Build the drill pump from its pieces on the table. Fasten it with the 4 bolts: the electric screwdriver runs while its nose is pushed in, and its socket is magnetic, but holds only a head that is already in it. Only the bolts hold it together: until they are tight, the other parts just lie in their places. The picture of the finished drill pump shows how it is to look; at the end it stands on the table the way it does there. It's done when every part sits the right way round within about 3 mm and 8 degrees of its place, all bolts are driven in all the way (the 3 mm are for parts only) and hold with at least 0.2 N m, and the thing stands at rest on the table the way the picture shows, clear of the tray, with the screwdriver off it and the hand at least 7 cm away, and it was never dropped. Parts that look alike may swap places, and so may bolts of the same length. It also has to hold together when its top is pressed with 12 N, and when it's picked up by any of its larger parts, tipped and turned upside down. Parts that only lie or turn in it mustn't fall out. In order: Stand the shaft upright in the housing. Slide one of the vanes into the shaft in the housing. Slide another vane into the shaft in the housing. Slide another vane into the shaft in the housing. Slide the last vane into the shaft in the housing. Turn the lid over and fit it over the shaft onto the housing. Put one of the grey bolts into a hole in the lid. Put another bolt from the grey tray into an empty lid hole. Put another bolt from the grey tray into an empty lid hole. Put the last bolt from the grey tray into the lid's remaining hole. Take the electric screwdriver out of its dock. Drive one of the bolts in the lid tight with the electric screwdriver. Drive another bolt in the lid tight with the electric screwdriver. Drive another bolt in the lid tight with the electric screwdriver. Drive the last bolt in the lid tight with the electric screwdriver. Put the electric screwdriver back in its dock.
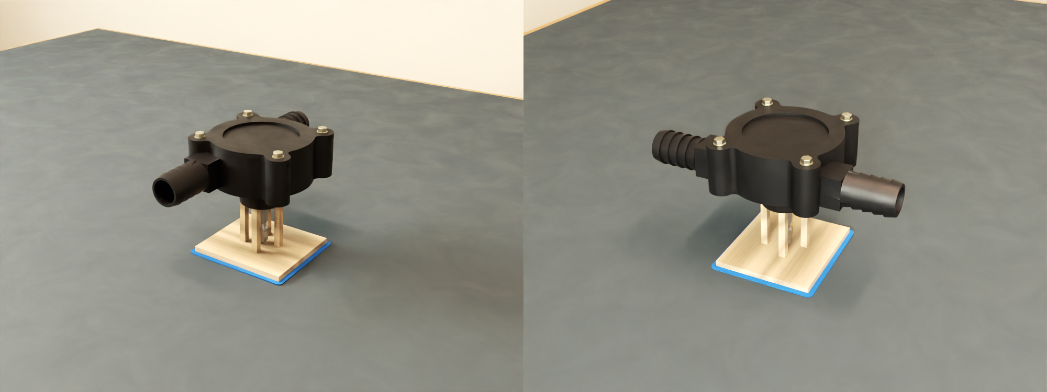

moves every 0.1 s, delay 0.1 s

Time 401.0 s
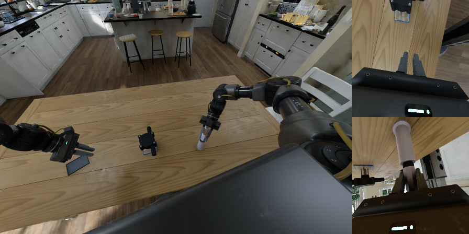C551 R538653329462563432587500451028e601572339 L402633301548587510521500402014e347557238

hold
hold
hold
hold
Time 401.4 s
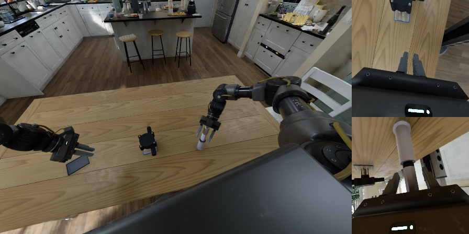C551 R538653330462563432587500451060e601572340 L402633301548587510521500402014e347557238

hold
R500499501
R502499503
R504498507
R507497512
R510495517
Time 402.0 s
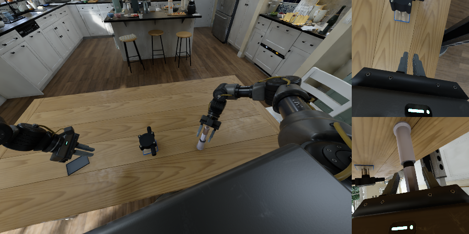C551 R539653331462563433587500451060e601571340 L402633301548587510521500402014e347557238

R513494523e489488508
R513494524
R513495522e485487509
R510496516
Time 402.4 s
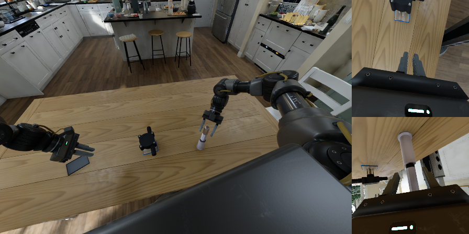C551 R543650339462563432587500451060e597567343 L402633301548587510521500402014e347557238

R507497511
R504499506
hold
hold
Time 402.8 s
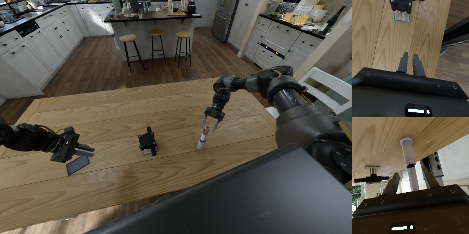C551 R547650344462563432587500451060e593565345 L402633301548587510521500402014e347557238

hold
hold
hold
hold
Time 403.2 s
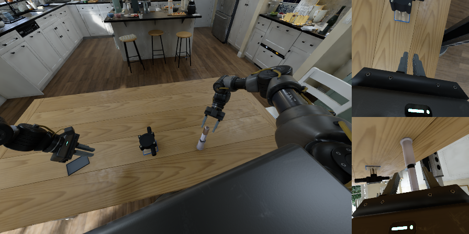C551 R547650345462563432587500451060e593565345 L402633301548587510521500402014e347557238

hold
hold
hold
hold
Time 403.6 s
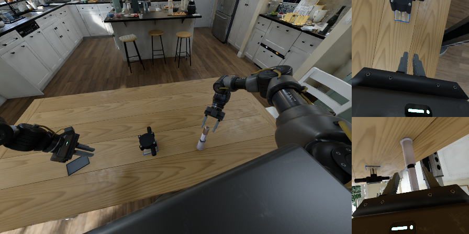C551 R547650345462563432587500451060e593565345 L402633301548587510521500402014e347557238

done
